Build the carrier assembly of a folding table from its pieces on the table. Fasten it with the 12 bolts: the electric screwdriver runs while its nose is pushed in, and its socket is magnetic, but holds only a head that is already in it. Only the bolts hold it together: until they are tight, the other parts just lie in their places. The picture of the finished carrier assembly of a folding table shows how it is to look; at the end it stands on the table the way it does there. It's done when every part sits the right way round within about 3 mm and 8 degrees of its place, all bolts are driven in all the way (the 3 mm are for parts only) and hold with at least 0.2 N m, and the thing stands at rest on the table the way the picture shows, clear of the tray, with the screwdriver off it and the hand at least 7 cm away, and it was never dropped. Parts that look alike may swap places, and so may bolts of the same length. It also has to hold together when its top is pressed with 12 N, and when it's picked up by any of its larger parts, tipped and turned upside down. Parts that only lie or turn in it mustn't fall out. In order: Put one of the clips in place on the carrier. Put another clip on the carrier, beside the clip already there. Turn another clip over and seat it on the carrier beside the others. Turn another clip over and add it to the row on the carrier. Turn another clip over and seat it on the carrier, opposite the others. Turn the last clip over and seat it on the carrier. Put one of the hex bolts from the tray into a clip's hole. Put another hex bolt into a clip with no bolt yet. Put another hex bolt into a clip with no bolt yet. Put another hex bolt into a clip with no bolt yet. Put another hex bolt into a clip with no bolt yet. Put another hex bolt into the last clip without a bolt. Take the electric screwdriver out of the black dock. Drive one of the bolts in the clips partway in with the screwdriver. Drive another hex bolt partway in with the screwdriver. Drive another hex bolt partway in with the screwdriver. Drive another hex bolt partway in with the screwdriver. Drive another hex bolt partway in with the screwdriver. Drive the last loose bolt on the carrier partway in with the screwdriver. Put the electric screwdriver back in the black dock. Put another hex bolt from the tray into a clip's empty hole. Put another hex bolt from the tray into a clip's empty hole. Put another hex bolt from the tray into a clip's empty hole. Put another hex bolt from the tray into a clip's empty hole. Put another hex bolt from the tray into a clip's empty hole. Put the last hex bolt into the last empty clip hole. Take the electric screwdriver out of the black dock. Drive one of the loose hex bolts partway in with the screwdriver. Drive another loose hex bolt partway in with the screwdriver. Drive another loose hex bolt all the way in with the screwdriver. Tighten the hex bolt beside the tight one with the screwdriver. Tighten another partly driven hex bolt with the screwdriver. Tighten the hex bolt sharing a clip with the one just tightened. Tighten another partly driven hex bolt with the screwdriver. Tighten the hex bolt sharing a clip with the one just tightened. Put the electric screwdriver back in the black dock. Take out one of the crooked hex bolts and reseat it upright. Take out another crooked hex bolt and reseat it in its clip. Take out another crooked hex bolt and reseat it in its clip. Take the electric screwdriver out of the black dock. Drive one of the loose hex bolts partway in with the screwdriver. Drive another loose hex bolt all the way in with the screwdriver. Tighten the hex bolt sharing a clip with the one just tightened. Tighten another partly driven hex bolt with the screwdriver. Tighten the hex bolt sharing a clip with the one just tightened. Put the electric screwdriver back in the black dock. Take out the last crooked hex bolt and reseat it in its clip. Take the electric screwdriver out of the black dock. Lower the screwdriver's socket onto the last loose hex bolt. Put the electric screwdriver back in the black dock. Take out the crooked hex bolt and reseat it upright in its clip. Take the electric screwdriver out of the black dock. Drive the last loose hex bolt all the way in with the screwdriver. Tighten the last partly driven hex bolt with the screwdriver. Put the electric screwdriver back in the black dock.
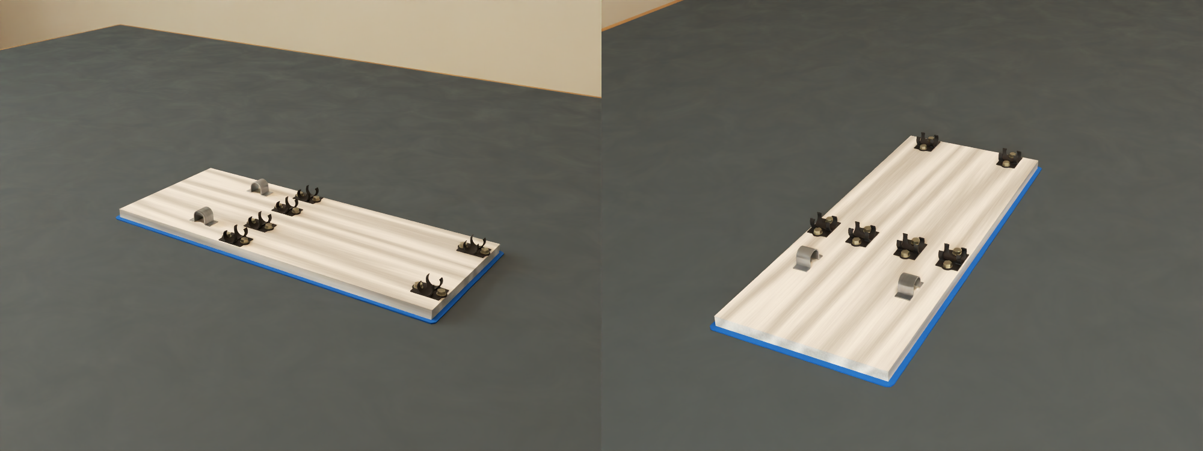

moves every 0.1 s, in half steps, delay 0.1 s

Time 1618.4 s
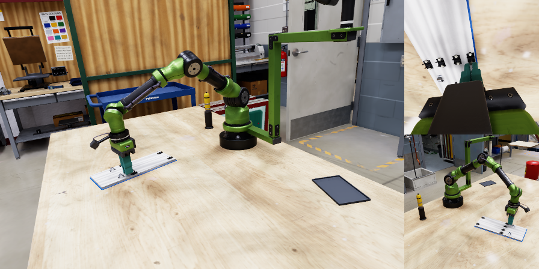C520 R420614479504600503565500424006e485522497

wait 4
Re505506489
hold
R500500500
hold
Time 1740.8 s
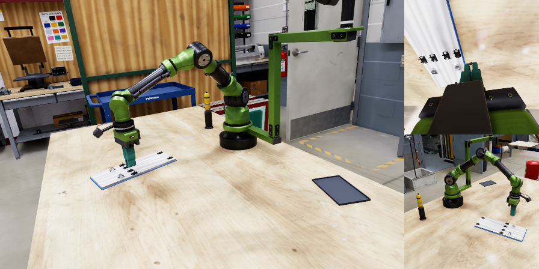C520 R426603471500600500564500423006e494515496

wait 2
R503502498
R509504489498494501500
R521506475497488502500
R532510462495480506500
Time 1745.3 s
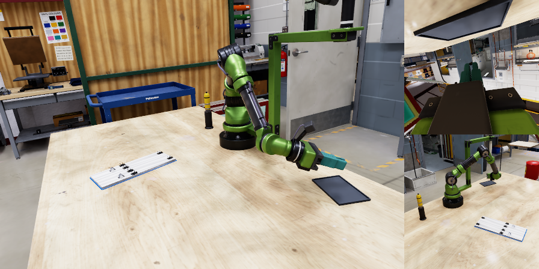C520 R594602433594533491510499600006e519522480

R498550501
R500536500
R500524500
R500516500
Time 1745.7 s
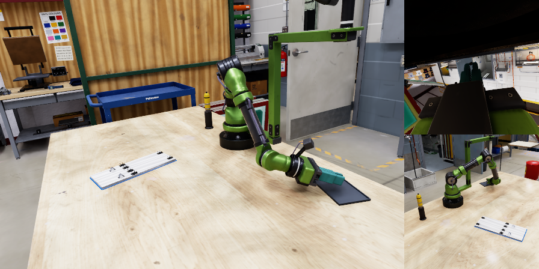C520 R594611433594534491510499600006e518529476

R499512498
R499510498
R500508500
hold
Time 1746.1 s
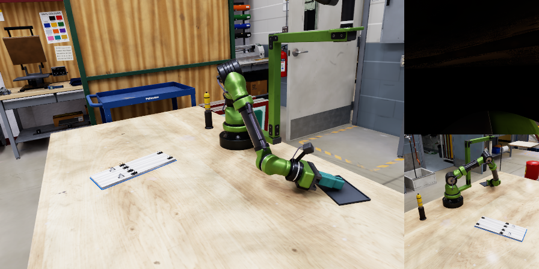C520 R594614433594534491510499600006e518530476

R502502499
hold
hold
hold
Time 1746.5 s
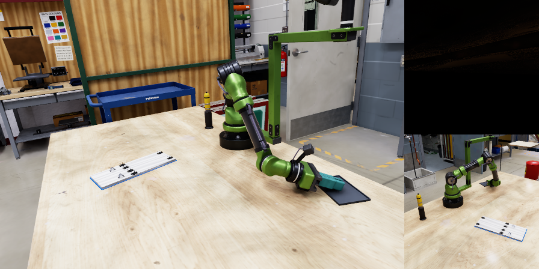C520 R594614433594534491510499600006e518531475

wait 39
R500500500500500500515
R500500500500500500507
hold
hold
hold
hold
hold
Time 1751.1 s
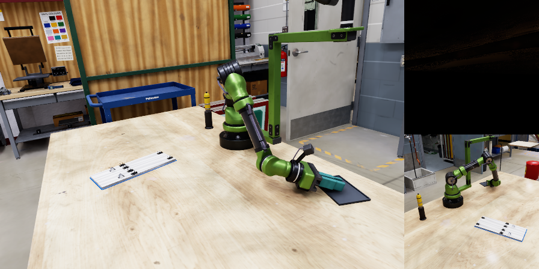C520 R594614433594534491510499600013e518531475

R500494500
R498490501500500503500
R496488501500500507500
R491490501502498520500e507464520
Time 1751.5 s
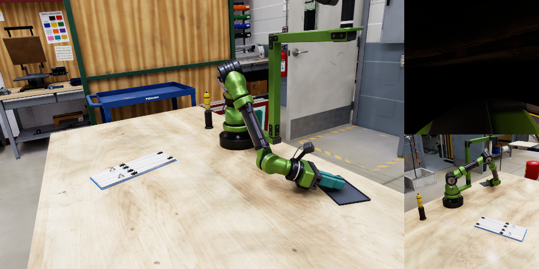C520 R594613433593536491510500600013e519528477

R482494503504498544500e517442534
R472500503505500561500e534428544
R470502502505500565500e553434546
R471502501506502560500e557450538
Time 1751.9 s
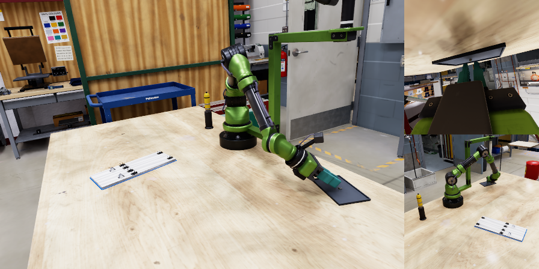C520 R589612434572569494509500600013e526515485

R480500500505502541500e539472523
R490500500502502520500
R494502499501500509500
hold
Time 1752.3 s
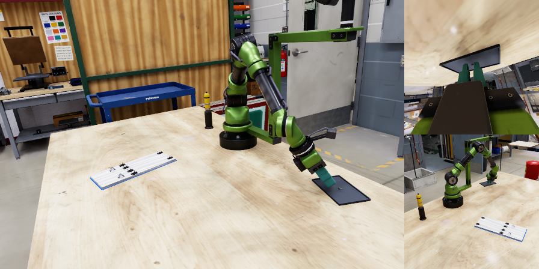C520 R586612434557582495510500600013e531511488

R500500500500500500500
hold
hold
hold
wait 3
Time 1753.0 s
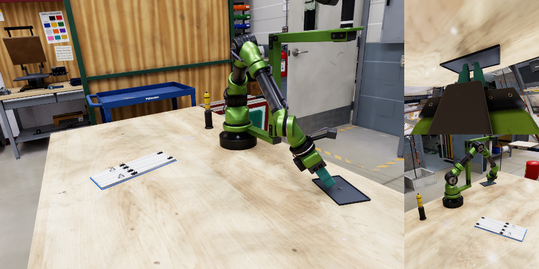C520 R586612434557582495510500600013e532511488

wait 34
R500500500500498500500
R502500499500496500500
R501502494500490500500
R500502493500482500500
R500504493500478500500
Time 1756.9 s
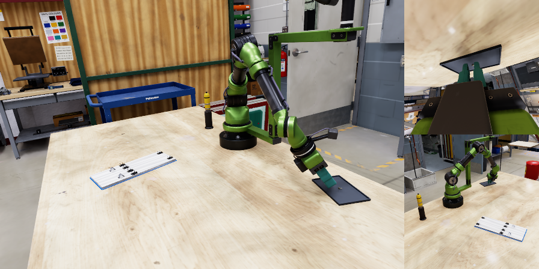C520 R586613433557582499502500600013e532513486

R501504492500478500500
R501502494500484500500
R500500497500492500500
hold
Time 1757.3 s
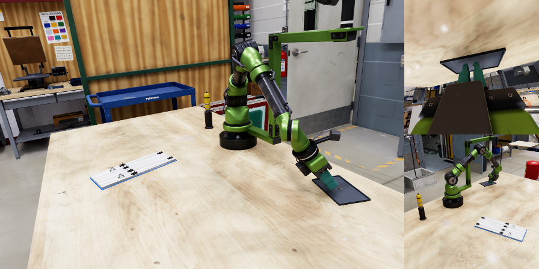C520 R586613431557582506490500600013e532516484

hold
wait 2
Re492502499
hold
hold
